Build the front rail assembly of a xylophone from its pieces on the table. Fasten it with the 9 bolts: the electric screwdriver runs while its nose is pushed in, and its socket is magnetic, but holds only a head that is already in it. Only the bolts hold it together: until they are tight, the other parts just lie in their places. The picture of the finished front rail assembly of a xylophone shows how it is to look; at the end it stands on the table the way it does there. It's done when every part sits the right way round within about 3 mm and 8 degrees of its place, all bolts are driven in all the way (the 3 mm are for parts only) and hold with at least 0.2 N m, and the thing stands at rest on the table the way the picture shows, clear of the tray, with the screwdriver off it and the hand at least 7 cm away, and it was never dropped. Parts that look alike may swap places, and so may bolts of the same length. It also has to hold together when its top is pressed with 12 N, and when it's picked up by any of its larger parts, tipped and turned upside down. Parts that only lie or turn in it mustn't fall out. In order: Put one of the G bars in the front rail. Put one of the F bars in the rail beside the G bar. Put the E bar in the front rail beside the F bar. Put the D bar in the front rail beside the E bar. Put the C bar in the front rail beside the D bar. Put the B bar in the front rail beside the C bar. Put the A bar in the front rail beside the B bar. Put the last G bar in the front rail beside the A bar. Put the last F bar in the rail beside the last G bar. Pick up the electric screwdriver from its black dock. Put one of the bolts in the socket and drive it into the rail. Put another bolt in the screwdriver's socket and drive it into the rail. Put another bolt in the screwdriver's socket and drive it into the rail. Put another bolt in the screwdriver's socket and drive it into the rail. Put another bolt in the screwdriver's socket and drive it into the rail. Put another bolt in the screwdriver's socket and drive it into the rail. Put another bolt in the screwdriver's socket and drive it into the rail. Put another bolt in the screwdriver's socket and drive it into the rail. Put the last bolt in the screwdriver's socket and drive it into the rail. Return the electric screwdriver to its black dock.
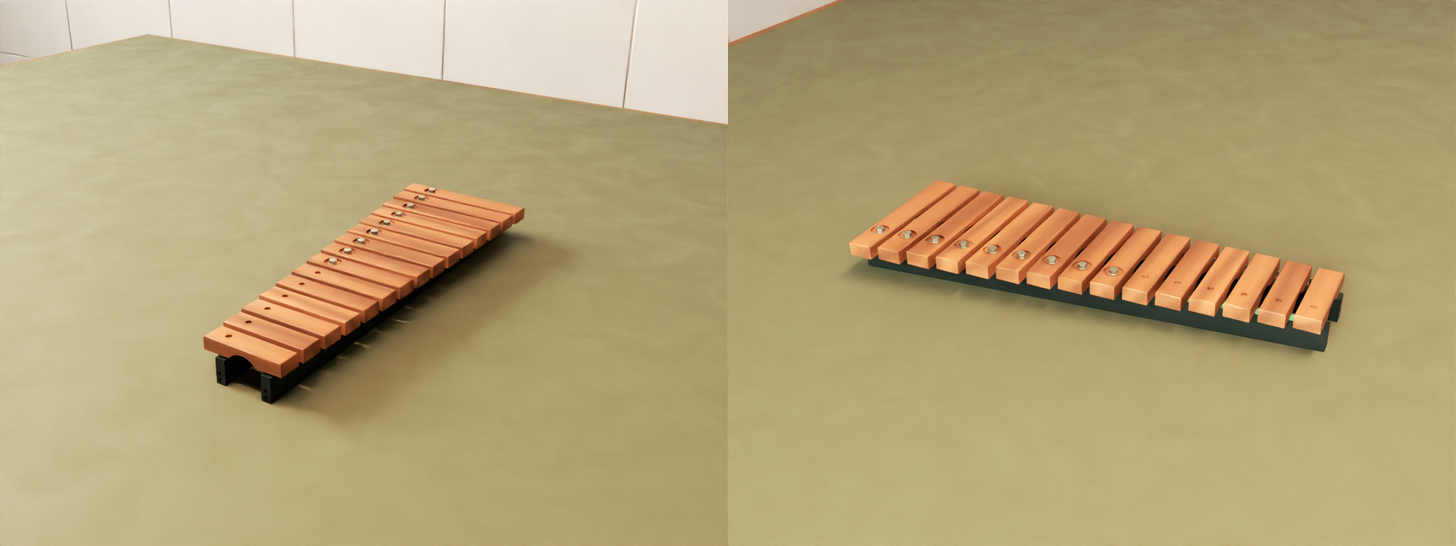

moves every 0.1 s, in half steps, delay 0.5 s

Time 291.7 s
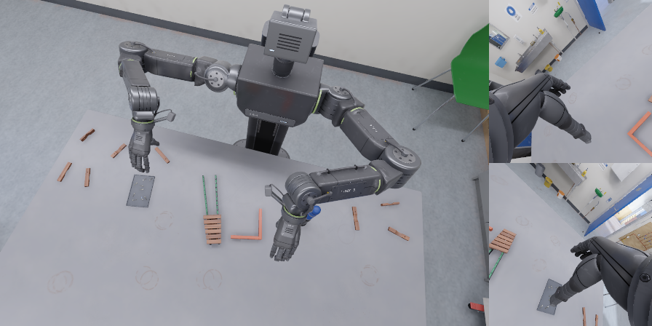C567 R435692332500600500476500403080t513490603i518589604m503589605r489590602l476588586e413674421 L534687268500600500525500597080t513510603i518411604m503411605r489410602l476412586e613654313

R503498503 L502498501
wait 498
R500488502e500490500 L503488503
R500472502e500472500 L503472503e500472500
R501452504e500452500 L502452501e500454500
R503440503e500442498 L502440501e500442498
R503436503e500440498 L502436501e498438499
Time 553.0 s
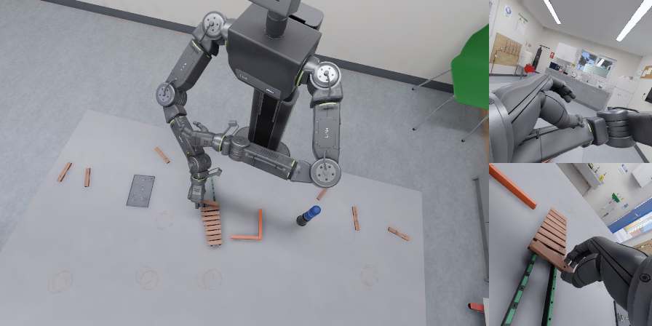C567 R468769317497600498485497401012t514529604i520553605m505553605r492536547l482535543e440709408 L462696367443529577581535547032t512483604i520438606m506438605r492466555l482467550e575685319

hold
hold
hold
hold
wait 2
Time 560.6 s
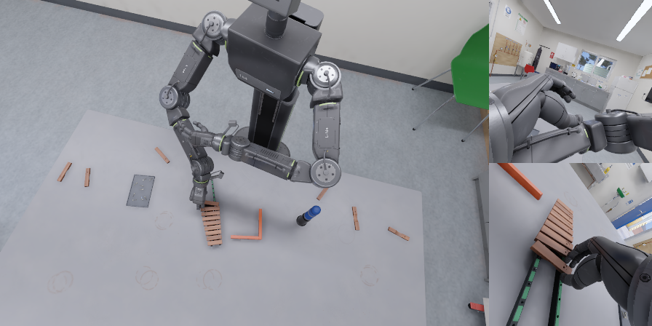C567 R469774318494600503484502401019t513524604i520556605m505556605r492535549l482534544e443710406 L462696367443529577581535547032t512483604i520438606m506438605r492466555l482467550e575685319

R495500505497536497500l500500501
R495498505497540495500l500500501
R497500505495540495500l501500502
R497500503495538495500
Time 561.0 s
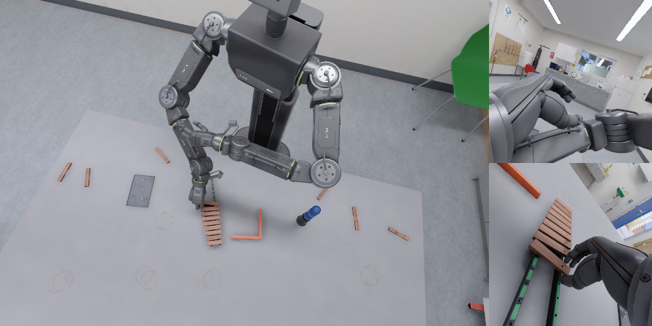C567 R467774318494600503484502401022t513522605i520557605m505557605r492534554l482533547e442710406 L462696367443529577581535547032t512483604i520438606m506438605r492466555l482467550e575685319

R498500499498526499500
R499498490
R500498485500504500500e511492479
R500498484
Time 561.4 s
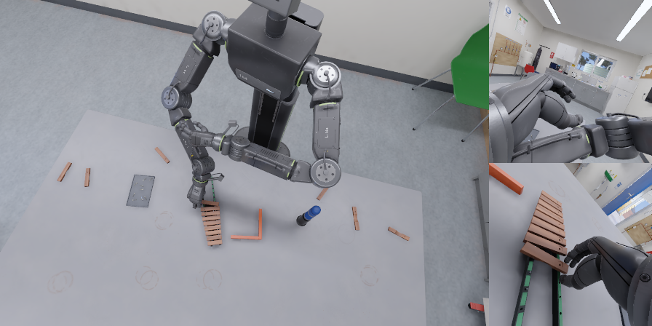C567 R466774319498600502464501407022t513522605i520557605m505557605r492534555l482533548e444712407 L462696367443529577581535547032t512483604i520438606m506438605r492466555l482467550e575685319

R498498484
R500498485
R499498490
R500498492
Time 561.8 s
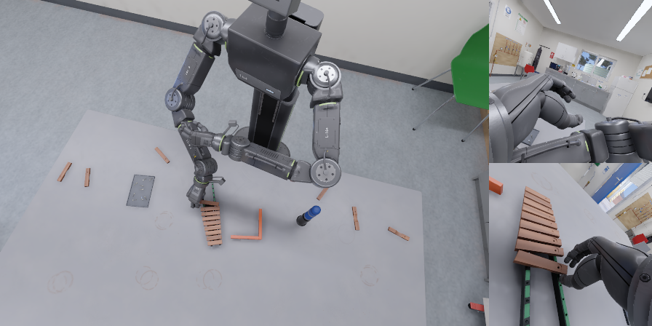C567 R466774318500600501451501413022t513522605i520557605m505557605r492534555l483533550e447714406 L462696367443529577581535547032t512483604i520438606m506438605r492466555l482467550e575685319

hold
hold
hold
hold
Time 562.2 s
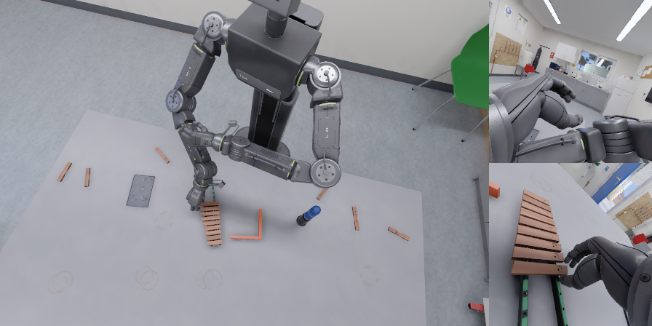C567 R466774315500600501451501413022t512522605i520557605m505557605r492534555l483533550e449713404 L462696367443529577581535547032t512483604i520438606m506438605r492466555l482467550e575685319

hold
hold
hold
hold
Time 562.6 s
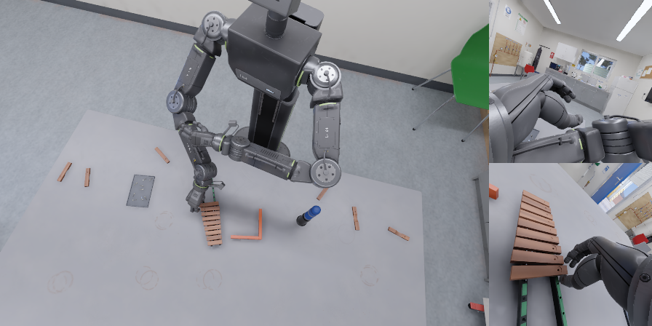C567 R466774314500600501451501413022t512522605i520557605m505557605r492534555l483533550e449712403 L462696367443529577581535547032t512483604i520438606m506438605r492466555l482467550e575685319

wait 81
R499488502
R497468503
R485446504500502500500
R466430503500508500500
R435436502500514500500t500499500
R401456501500522500500e462472506
R374480501500526500500i500501500m500501500
R363494504500530500500
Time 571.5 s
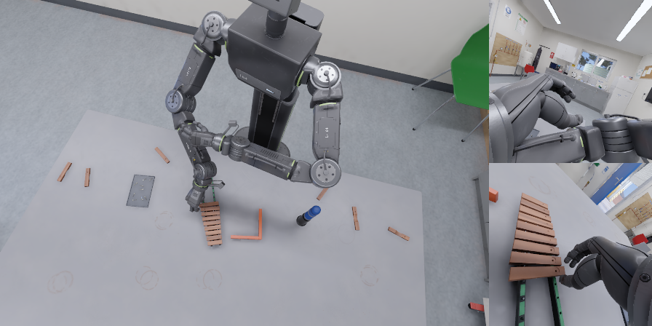C567 R466773314500600501451501413022t512522605i520557605m505557605r492534555l483533550e449712403 L462696367443529577581535547032t512483604i520438606m506438605r492466555l482467550e575685319

R362498511500530500500t500499500
R364498516500532502500m500501500
R365498522500532502500i500501500m500501500e479480505
R365498530499532502500
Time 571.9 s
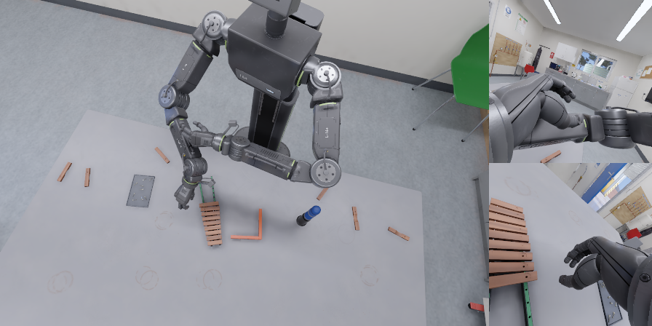C567 R453762313500600501443501418023t512521605i520557605m505557605r492534555l483533550e443708404 L462696367443529577581535547032t512483604i520438606m506438605r492466555l482467550e575685319

R367496538498534500500t500499500i500501500m500501500
R368496550498534500500
R375496561500534500500i500501500m500501500
R380498570500536502500t500499500e473484525
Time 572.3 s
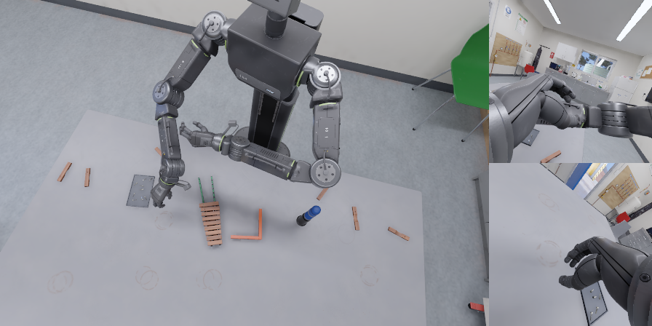C567 R429762315500600501429501430024t512521605i520558605m505558605r492534555l483533550e438705406 L462696367443529577581535547032t512483604i520438606m506438605r492466555l482467550e574685319

R388498580500536502500t500499500i500501500m500501500
R399498588500534502500
R407496598500534502500t500498500i500501500m500501500
R418496608500534500500
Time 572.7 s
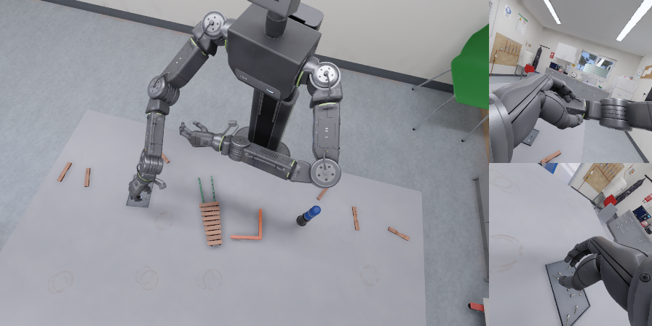C567 R409762320501600501418501443026t512520605i520559605m506559605r492534555l483533550e433702408 L462696367443529577581535547032t512483604i520438606m506438605r492466555l482467550e575685319

R424498614500532500500i500501500m500501500
R432500621500532500500
R438502621500530502500i500501500m500501500e472490575
R443502624500530500500
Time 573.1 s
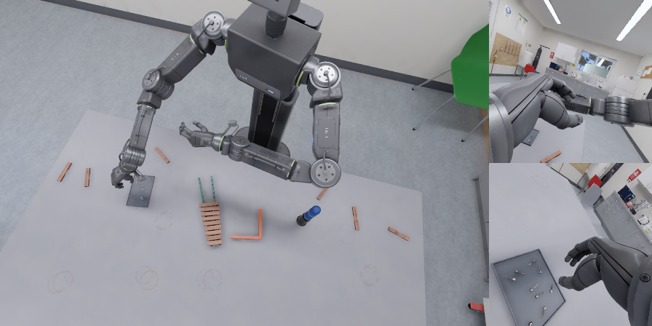C567 R387762335501600501407501464028t512519605i520560605m506560605r492534555l483533550e428700415 L462696367443529577581535547032t512483604i520438606m506438605r492466555l482467550e575685319

R448500627500530500500t501499500i499501500m500501500
R446498629500528500500
R449496631502528500500i500501500m500501500
R452496628502526500500t500499500
